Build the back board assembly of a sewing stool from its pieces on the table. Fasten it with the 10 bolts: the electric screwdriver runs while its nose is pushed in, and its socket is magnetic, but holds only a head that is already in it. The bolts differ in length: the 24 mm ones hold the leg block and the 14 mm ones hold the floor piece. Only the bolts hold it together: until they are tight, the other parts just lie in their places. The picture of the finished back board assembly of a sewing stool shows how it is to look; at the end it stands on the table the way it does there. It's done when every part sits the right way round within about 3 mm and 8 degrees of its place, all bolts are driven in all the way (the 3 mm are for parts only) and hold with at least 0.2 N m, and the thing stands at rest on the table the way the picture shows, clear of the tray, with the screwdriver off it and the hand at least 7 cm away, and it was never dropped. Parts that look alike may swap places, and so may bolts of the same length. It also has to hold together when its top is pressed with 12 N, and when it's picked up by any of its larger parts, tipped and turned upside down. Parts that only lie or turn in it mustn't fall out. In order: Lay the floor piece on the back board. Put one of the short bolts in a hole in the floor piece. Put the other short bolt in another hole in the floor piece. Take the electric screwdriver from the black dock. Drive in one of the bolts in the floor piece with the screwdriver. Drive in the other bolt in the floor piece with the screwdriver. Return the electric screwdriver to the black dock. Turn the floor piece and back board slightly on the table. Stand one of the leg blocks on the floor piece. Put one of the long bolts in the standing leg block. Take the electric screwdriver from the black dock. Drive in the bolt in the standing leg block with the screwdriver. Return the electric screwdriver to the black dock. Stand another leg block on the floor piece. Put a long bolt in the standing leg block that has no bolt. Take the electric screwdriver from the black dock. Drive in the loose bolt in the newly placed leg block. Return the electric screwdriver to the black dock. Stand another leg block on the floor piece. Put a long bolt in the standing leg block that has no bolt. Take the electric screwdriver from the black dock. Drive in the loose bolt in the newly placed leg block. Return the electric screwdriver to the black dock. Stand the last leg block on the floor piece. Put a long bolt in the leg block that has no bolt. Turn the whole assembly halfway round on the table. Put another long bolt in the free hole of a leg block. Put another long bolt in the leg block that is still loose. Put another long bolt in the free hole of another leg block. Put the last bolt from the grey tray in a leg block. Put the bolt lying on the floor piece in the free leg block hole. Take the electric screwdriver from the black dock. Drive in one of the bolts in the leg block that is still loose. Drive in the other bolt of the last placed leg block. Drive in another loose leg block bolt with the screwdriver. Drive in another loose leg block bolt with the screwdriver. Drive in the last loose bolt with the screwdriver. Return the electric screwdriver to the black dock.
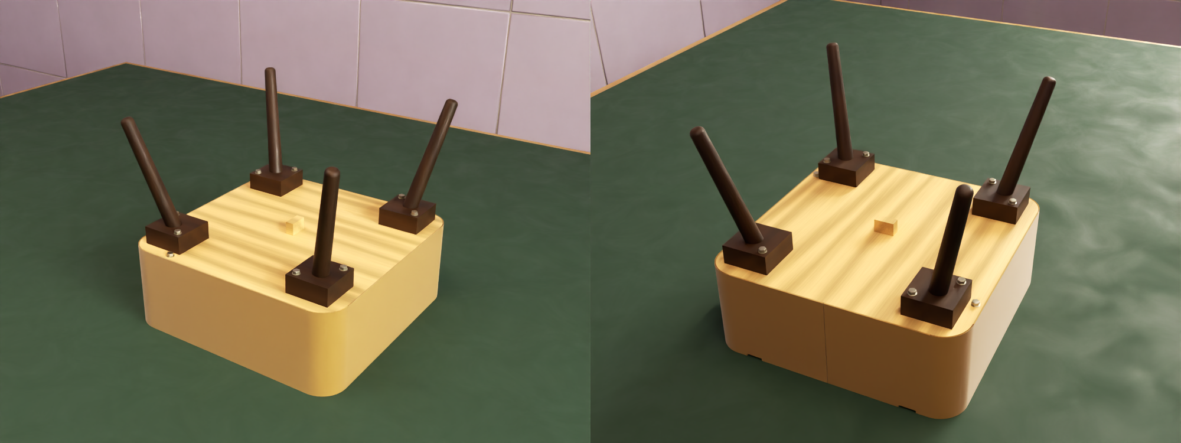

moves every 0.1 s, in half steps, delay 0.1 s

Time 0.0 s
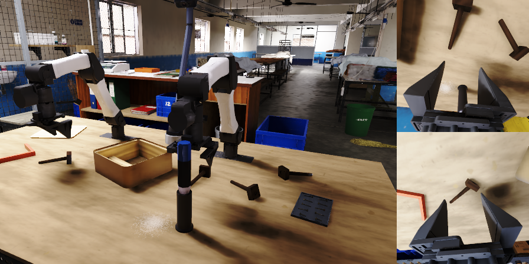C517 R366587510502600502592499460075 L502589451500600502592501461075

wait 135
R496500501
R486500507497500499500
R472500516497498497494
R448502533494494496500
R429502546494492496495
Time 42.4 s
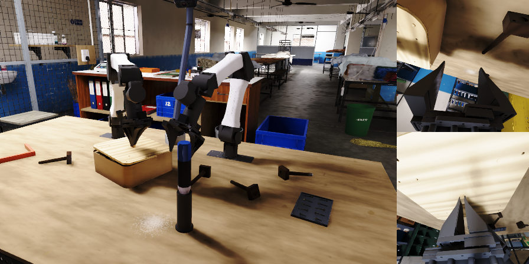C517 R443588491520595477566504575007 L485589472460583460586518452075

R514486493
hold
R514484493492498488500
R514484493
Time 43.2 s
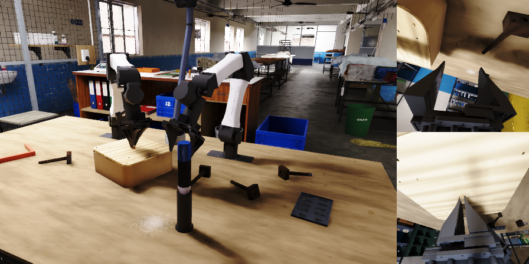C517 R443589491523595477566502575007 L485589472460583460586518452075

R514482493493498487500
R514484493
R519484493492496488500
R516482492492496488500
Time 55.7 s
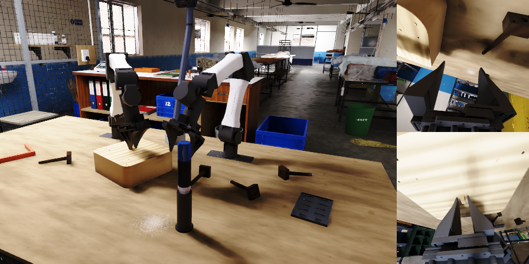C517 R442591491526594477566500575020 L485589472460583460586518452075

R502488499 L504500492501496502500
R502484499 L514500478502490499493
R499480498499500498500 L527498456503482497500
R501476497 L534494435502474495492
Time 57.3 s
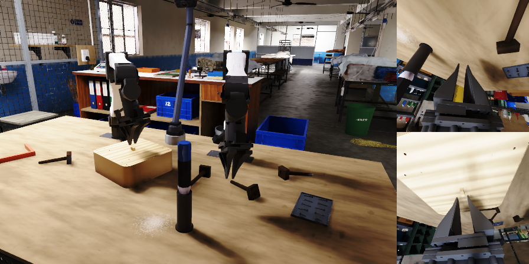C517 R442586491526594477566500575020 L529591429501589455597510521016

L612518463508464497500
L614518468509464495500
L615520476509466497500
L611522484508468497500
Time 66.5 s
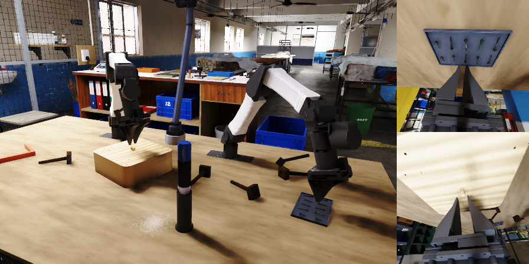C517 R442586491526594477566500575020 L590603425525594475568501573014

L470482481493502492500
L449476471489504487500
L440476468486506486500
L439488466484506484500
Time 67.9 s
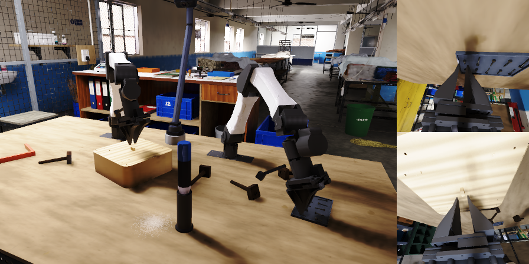C517 R442586491526594477566500575020 L576608417534587464572500569016

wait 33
L497506503502498499496
L499500503500500500500
L501492502497504499500
L501494504
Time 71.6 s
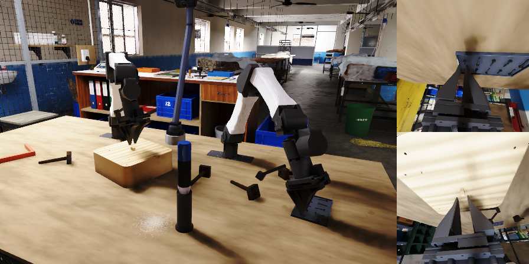C517 R442586491526594477566500575020 L576608417534587464572500569012

L499496504498504501500
L500504506498504501500
L502510506500502500500
L502502506
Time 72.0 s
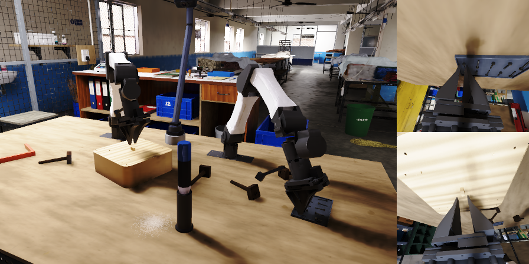C517 R442586491526594477566500575020 L576609418533587464574500568012

L504490505497502499500
L506488506496502499500
L506490506
L508490504
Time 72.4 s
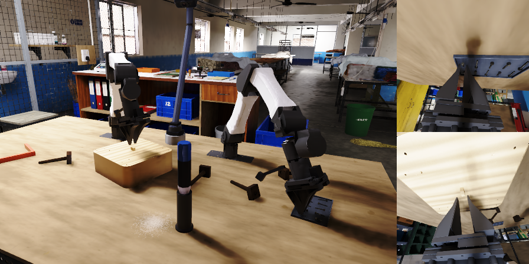C517 R442586491526594477566500575020 L576609419533587463574501567012

L507486502
L507486502
L508488504
L506500504500500500500
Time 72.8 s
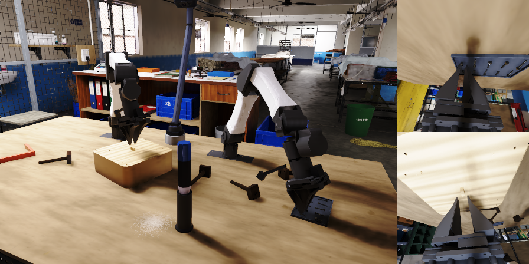C517 R442586491526594477566500575020 L577609419533587463574501567012

L502512506503500501500
L498516505
L492518503
L491520505
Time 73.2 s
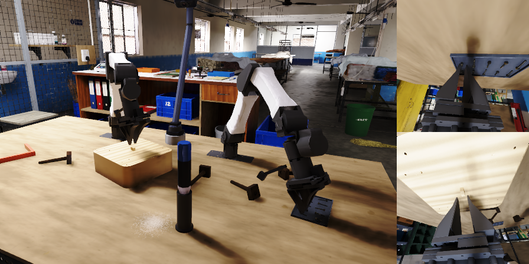C517 R442586491526594477566500575020 L577609419533587463574501567012

L492522507504500501500
hold
L495516504504500501500
L495516504
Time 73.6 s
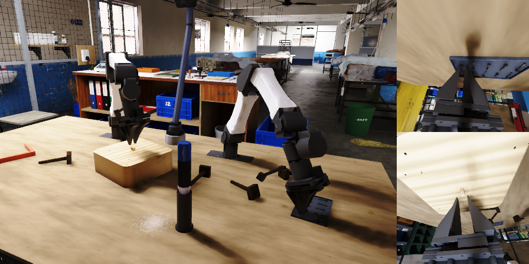C517 R442586491526594477566500575020 L577610420533587463574500567012

hold
hold
hold
hold
hold
hold
hold
hold
hold
hold
hold
hold
hold
hold
hold
hold
hold
hold
hold
hold
hold
hold
hold
hold
hold
hold
hold
hold
hold
hold
hold
hold
hold
hold
hold
L495516504504500501488
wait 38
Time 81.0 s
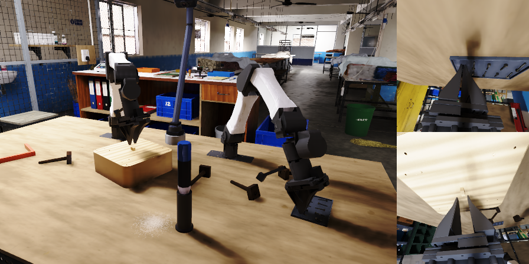C517 R442586491526594477566500575020 L577610419533587463574500567005

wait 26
R503498497500500500505 L497506503503500501500
R506494494495502498500 L499484498500500500500
R509490484488508496513 L496464495498500501500
R514488474480512492500 L494448494494500502500
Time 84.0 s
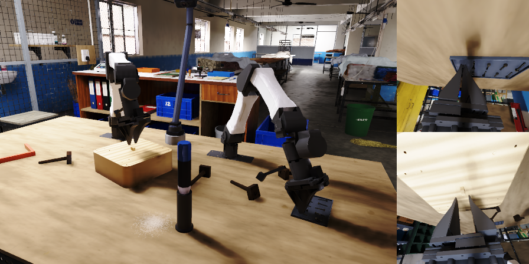C517 R443586490526593475566501575035 L577610420533587464574500567005

R521484469476516487516 L485438495492500507500
R526474465472518482500 L465434497490502514500
R529468462472520480513 L444436505491502522500
R529466462472520480500 L420448520494502532500
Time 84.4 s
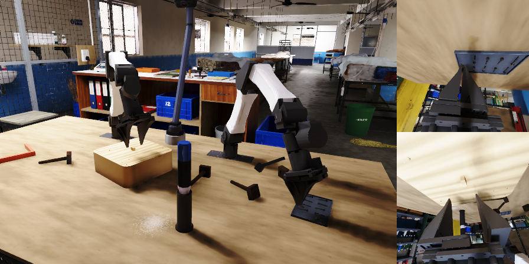C517 R447584483531585458575505566067 L571602421525589463574507567005

R528464465472520480507 L403456526497504539500
R527462467473520478500 L397462528498504541500
R523460470472518476500 L395470527499502540500
R521460476475516477500 L394476523501502540500
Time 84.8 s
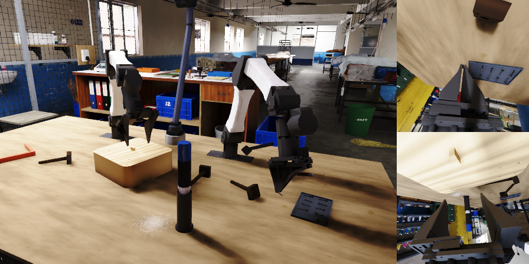C517 R452578476536572441583504555074 L554595425502592461571526565005

R517462481480514479500 L385486517506500540500
R512468487484510484500 L379498513511500538500
R508476493 L376504510513500536500
R504484499494502496500 L379504511514500533500
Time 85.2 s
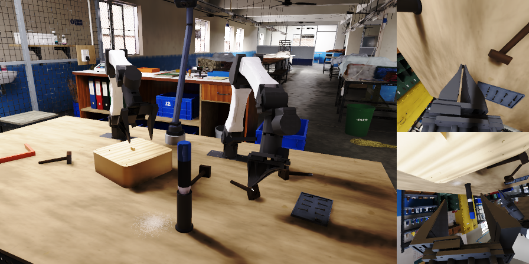C517 R454574473538563433587501550074 L536594426483592464565538566005

L383506516518500534500
L383506522522500532500
R503488501 L381504529525502534500
L380498532527502533500
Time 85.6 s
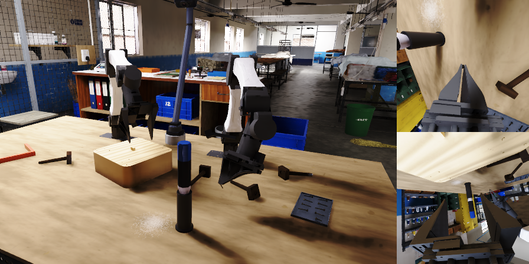C517 R454574473538563432587501549074 L514593428464589471556545569005

L384494537528500532500
L388492544530500532500
L390488549532500529500
L398490553535502526500
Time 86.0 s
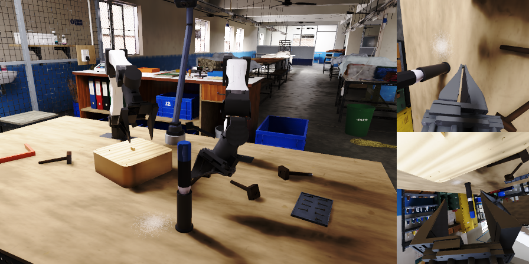C517 R454574473538563432587501549074 L493590434446583485547545576005

L399492557538502525500
L402492560542502523500
L401488563544502523500
L405486568545504520500
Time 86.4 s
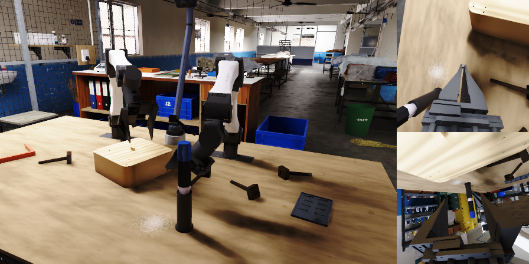C517 R454574473538563432587501549074 L475587443434575502542535584005

L410484570544504516500
L423486570543504513500
L435490563540504511500
L447500553533504510500
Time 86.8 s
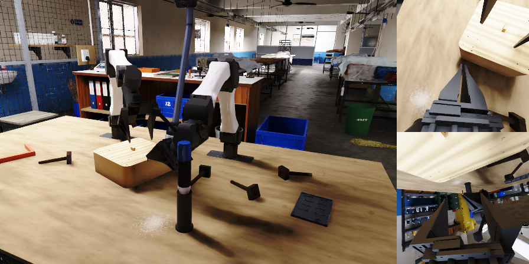C517 R454574473538563432587501549074 L459582455427565521541518589005

L457510541525504506500
L468518528
L478526521
L486530514506500498500
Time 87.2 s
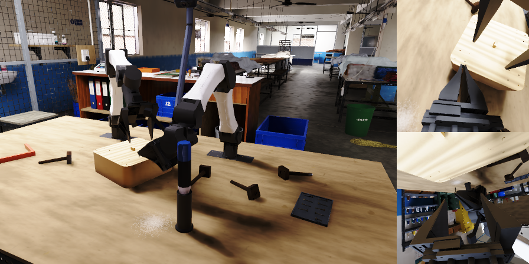C517 R454574473538563432587501549074 L452584461425559530543509590005

L489530510503500497500
L490524508
L494520506
L498518505
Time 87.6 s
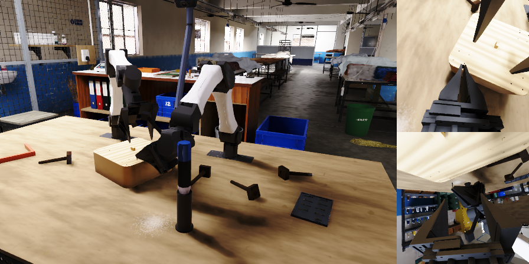C517 R454574473538563432587501549074 L450586462425559530543509590005

hold
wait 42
L497504503502500499500
L495496504499500503500
L496494506498500505500
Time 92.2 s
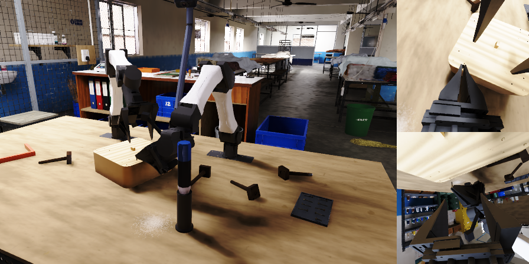C517 R454574473538563432587501549074 L450586463425559530543509590005

L496498506496500506500
L494496508496500506500
L494494508494500508500
L494492508494500508500
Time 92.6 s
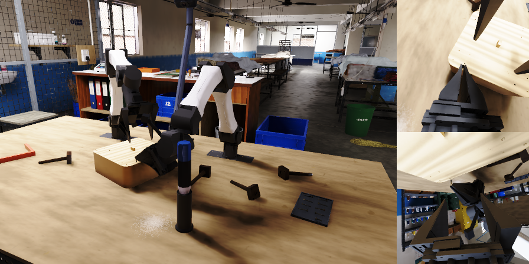C517 R454574473538563432587501549074 L450588463424558528542511590005

L496492508
L496500508
L497508510503502501500
L496510508
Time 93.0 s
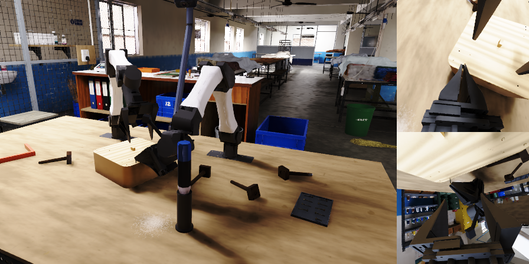C517 R454574473538563432587501549074 L449588463423557527542515590005

L498510505504500501500
L498512505504500499500
L498514507
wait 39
L502514506
L506516504505498496500
L510516503504498494500
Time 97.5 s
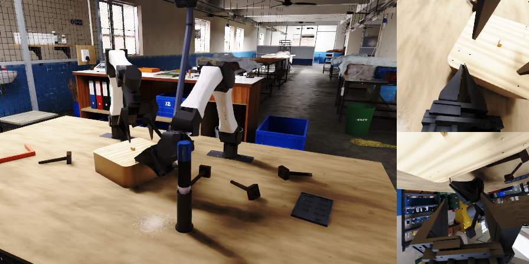C517 R454574473538563432587501549074 L449589463422557526542515590005

L510512505504498494500
hold
L510508503
L508506504
L503504503503498497500
L499504503501500497500
L498504501
L497504499
hold
L497504497
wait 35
L497506499
L498510501
L499514504
L500514506500502500500
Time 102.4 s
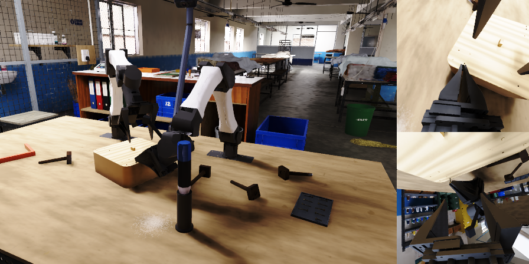C517 R454574473538563432587501549074 L449589463423558527541514590005

L500510506501502502500
hold
L498508507501502502514
L498508505500502500506
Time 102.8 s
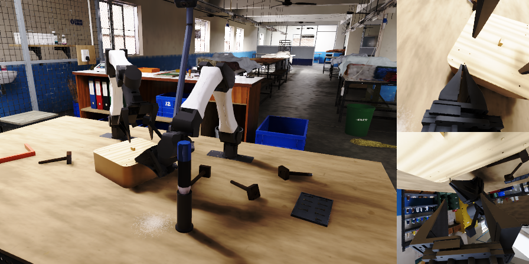C517 R454574473538563432587501549074 L449589463422557526542515590005

L498506505
L498504505503502501500
hold
hold
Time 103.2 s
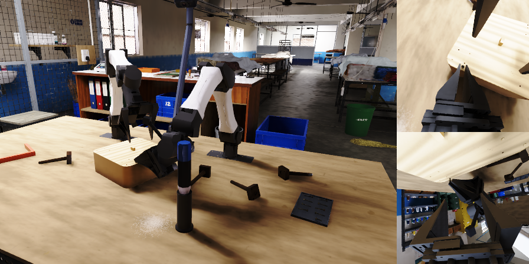C517 R454574473538563432587501549074 L449590463422557526542516590011

hold
hold
hold
hold
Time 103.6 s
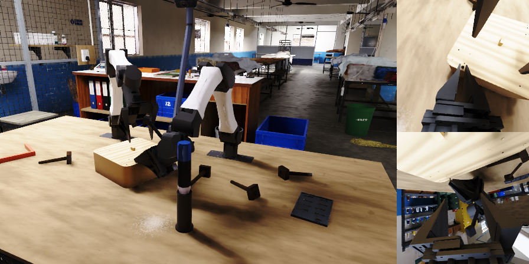C517 R454574473538563432587501549074 L449590463422557526542516590011

hold
hold
hold
hold
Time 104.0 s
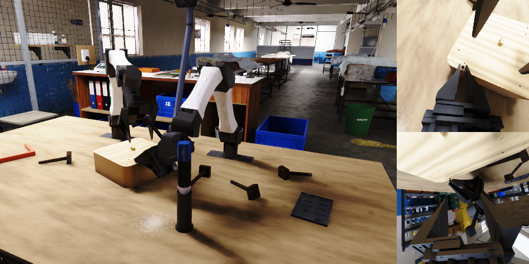C517 R454574473538563432587501549074 L449590463422557526542516590011

hold
hold
hold
hold
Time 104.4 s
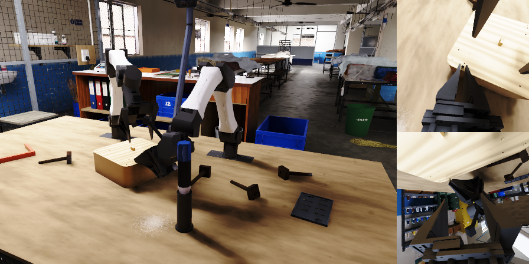C517 R454574473538563432587501549074 L449590463422557526542516590011

hold
hold
hold
hold
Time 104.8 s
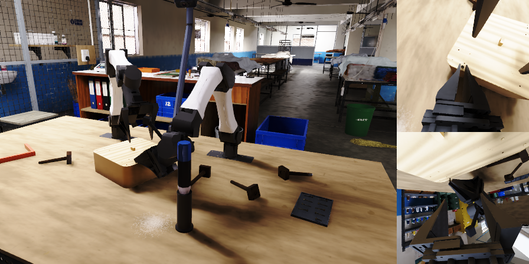C517 R454574473538563432587501549074 L449590463422557526542516590011

hold
hold
hold
hold
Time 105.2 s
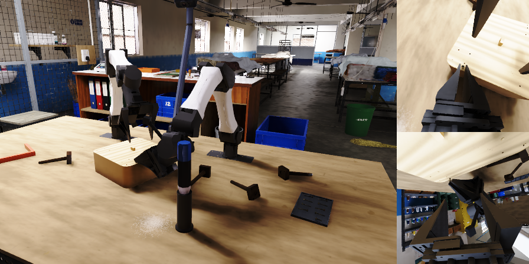C517 R454574473538563432587501549074 L449590463422557526542516590011

hold
hold
hold
hold
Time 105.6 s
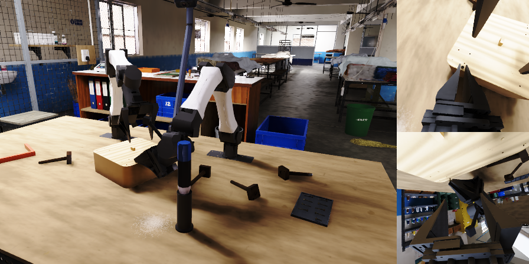C517 R454574473538563432587501549074 L449590463422557526542516590011

hold
hold
hold
hold
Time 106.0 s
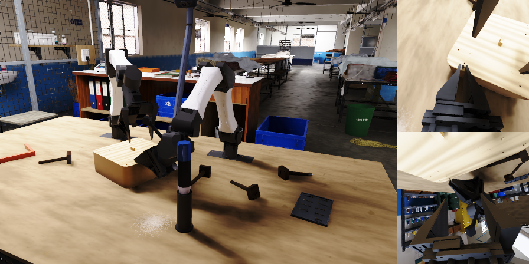C517 R454574473538563432587501549074 L449590463422557526542516590011

hold
hold
hold
hold
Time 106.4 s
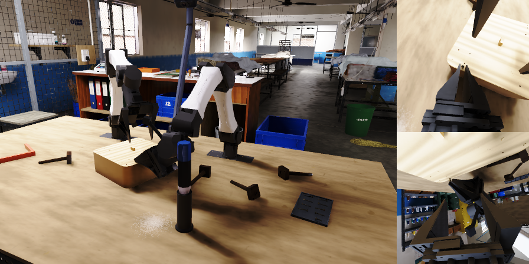C517 R454574473538563432587501549074 L449590463422557526542516590011

hold
hold
hold
hold
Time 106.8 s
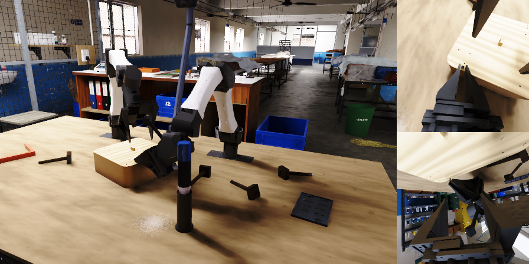C517 R454574473538563432587501549074 L449590463422557526542516590011

hold
hold
hold
hold
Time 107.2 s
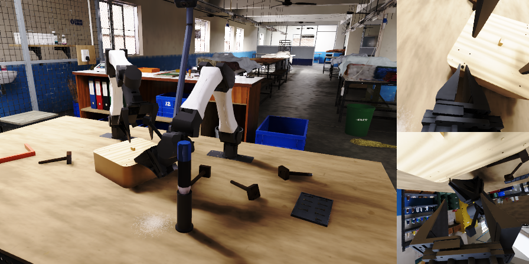C517 R454574473538563432587501549074 L449590463422557526542516590011

hold
L499502503
L501492497501500502500
L506480492499498503500
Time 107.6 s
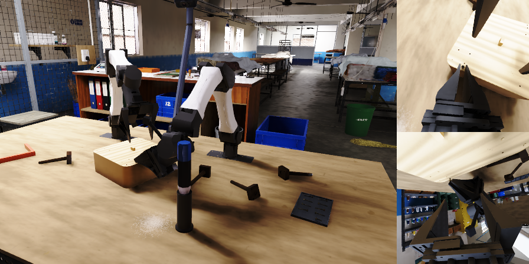C517 R454574473538563432587501549074 L449590463422557526542516590011

L509472490
L514464486
L519454483493498505500
L527444480491498503503
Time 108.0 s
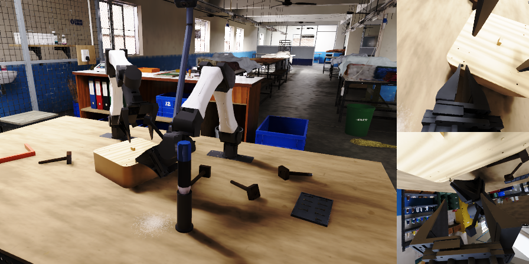C517 R454574473538563432587501549074 L451589462423558527541513590011

L537438478487498498500
L548442474481496494500
L557462463474494488500
L562486453471494485500
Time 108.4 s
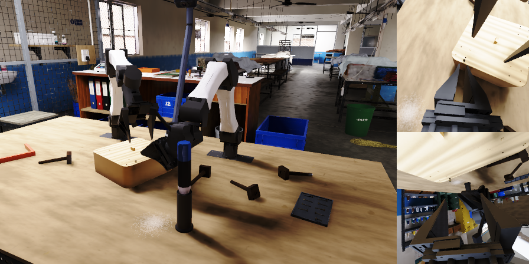C517 R454574473538563432587501549074 L457581459423560522540518590014

L565516437467494480500
L567536425464492477504
L573544419465490472500
L577546418467490472497
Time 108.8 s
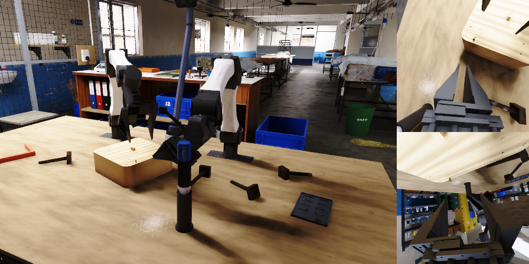C517 R454574473538563432587501550074 L469583449431572506539530587018

L582546420468492469500
L586546421470492468500
L588540426472492468500
L592534429473492467500
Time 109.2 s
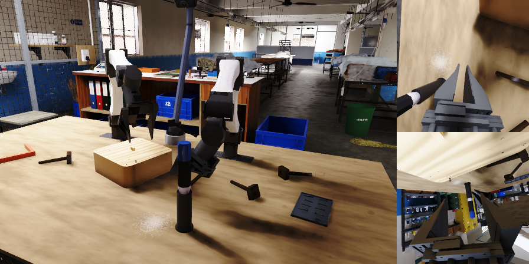C517 R454574473538563432587501549074 L484591436446583487540539583015

L597528434475492466500
L603524438477490466500
L608522440478490463500
L609522442482490462500
